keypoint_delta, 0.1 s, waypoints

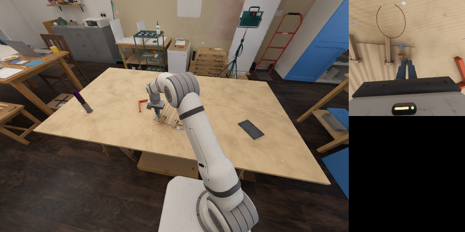R -125 634 602, 2 100 3, -97 1 25, 6. Base. Head 10 48. Camera 675, 0 74 67, 100 0 0

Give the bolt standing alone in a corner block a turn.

R500501500495500498509500502 B501500500 E498500
